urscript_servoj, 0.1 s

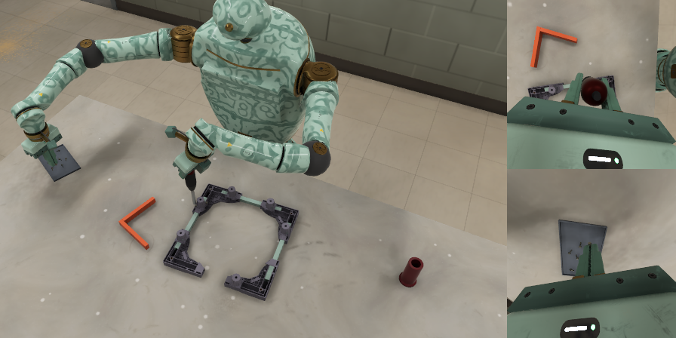R joints 109 58 -101 64 -115 99 -112, 597 -495 54, 0 0 -100, 100 -6 0, 2. L joints 103 22 -70 91 136 -106 -1, 528 7 188, -11 -41 -90, -97 26 0, 32. Torso joints 181. Base. Camera 1201 548 1134, -60 -30 -74, -44 90 0
servoj([1.8968, 1.0160, -1.7676, 1.1145, -2.0046, 1.7263, -1.9475]) # right
rq_move(251) # right
servoj([1.7908, 0.3919, -1.2278, 1.5951, 2.3653, -1.8563, -0.0218]) # left
rq_move(182) # left
set_torso([0.181])
set_base([0.000, 0.000, 0.0000])

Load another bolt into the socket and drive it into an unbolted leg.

servoj([1.8967, 1.0166, -1.7675, 1.1155, -2.0047, 1.7260, -1.9469]) # right
rq_move(255) # right
servoj([1.7906, 0.3931, -1.2273, 1.5953, 2.3658, -1.8565, -0.0225]) # left
rq_move(205) # left
